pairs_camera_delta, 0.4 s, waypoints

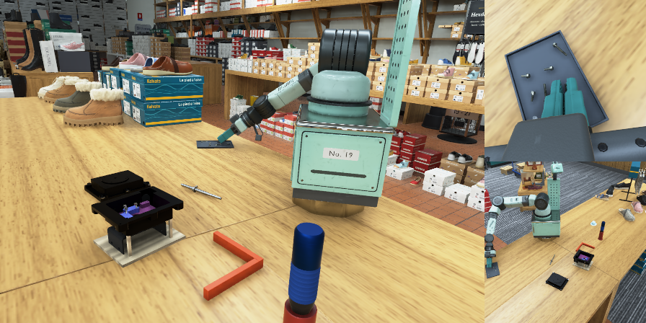R -86 -95 1407, -79 55 28, 12 -31 94, 6. Camera 389, 4 -95 -32

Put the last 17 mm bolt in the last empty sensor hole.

position x=-95 y=-22 z=-104 rotation rx=-1.8 ry=+21.6 rz=+4.0 grip=-1
